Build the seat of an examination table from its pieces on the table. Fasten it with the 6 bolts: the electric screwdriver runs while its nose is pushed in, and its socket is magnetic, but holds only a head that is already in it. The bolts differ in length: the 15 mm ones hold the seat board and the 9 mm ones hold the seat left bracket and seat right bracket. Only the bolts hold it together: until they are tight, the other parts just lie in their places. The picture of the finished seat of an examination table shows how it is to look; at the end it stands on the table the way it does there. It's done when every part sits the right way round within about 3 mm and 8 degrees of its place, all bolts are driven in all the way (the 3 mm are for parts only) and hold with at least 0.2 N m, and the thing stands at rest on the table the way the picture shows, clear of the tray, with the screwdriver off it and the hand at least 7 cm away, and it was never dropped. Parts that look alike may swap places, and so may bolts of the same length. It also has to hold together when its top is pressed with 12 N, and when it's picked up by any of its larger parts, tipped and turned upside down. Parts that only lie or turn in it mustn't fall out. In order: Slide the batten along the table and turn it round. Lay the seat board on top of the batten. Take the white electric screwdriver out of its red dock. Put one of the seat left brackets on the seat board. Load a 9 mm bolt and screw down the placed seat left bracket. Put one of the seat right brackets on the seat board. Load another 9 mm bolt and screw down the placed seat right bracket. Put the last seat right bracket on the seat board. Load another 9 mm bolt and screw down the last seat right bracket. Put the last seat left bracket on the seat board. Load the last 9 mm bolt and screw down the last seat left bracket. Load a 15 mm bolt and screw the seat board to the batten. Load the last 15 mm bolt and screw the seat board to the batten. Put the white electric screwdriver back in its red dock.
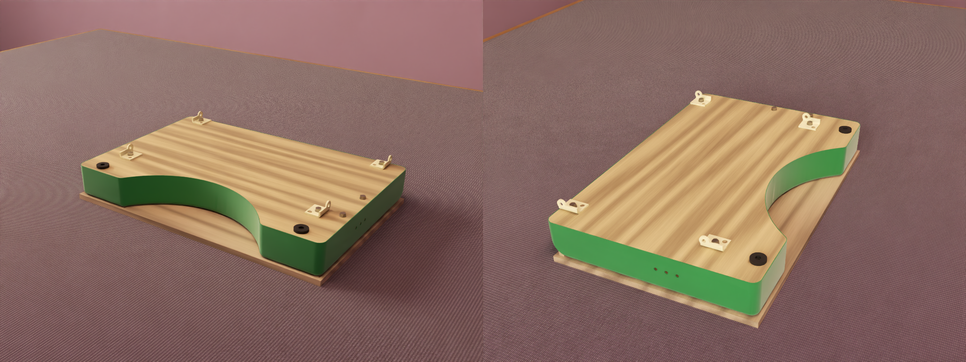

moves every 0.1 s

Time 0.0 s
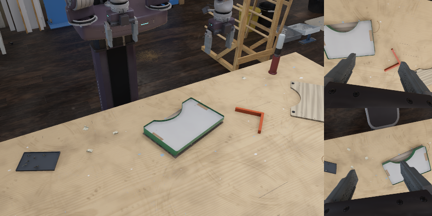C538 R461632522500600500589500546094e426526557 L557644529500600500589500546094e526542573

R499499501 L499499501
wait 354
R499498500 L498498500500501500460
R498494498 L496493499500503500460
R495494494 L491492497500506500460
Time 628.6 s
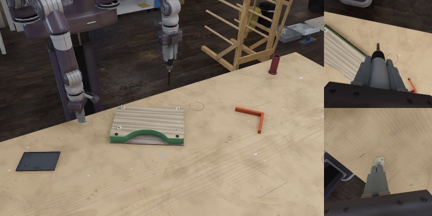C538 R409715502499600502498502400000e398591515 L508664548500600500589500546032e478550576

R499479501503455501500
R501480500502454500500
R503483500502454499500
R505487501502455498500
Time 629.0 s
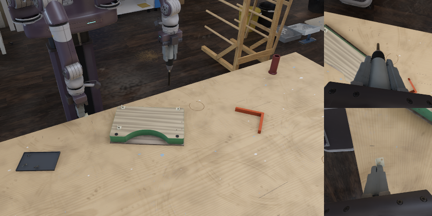C538 R411707502497600503563505422000e398584516 L508664548500600500589500546032e478550576

R508490500500455498500
R511493500499454498500
R515495500500454497500
R517497501500454498500
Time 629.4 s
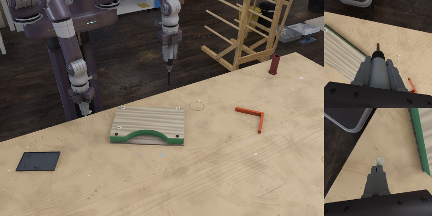C538 R417705501499600501598502479000e400582518 L508664548500600500589500546032e478550576

R517498502499455498500
R519499502499454498500
R519499502500454499500
R519498503500454500500
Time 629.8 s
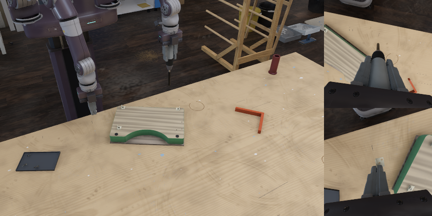C538 R425705502499600500588500547000e404583521 L508664548500600500589500546032e478550576

R518498503500454500500
R518498503500454499500
R518498502500454499500
R518499502500455499500
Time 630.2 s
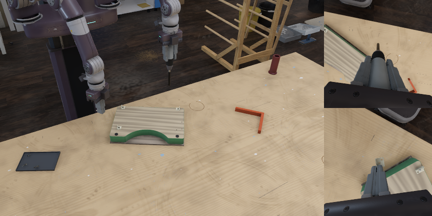C538 R434704503500600500538500593000e407585524 L508664548500600500589500546032e478550576

R519499502500455500500
R519499503500454500500
R518498503500454499500
R518498502500455499500
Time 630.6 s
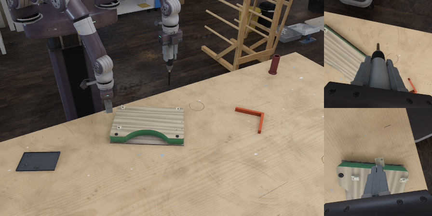C538 R442704504500600500470500596000e411588527 L508664548500600500589500546032e478550576

R518498503500454499500
R517499502500454499500
R518499502499454499500
R518499502499456500500
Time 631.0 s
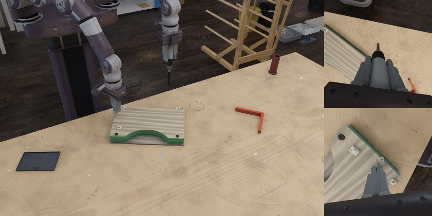C538 R451704504500600500416500555000e413592530 L508664548500600500589500546032e478550576

R516499502500459500500
R513499502500466499500
R509499501500475499500
R504499501500484499500
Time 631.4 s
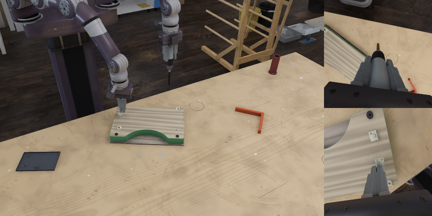C538 R456704505500600500401500512000e415597531 L508664548500600500589500546032e478550576

R501499501500491499500
R500499501500496500500
hold
hold
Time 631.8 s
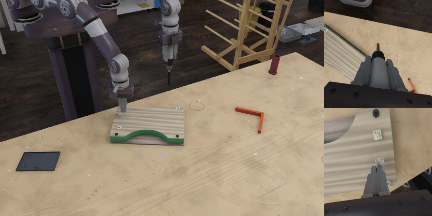C538 R457704505500600500400500506000e415597532 L508664548500600500589500546032e478550576

hold
hold
hold
hold
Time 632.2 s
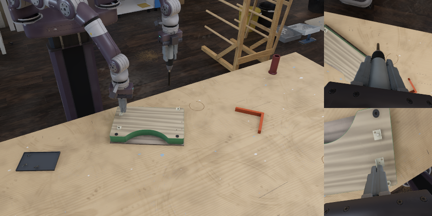C538 R457704505500600500400500506000e415597532 L508664548500600500589500546032e478550576

B501501500
B506507500
R499499500500499500500 B514516500
B522525500
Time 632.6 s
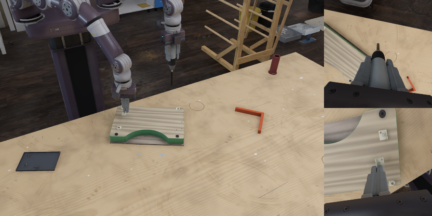C538 R461703503500600500400500505000e419597531 L513664547500600500589500546032e482550575

B530534500
B535541500
B540546500
B542547500
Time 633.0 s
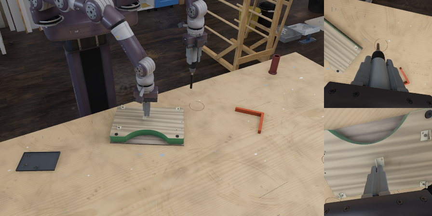C538 R486704497500600500400500505000e441598525 L537665541500600500589500546032e504551570

B541546500
B539545500
B534540500
B529533500
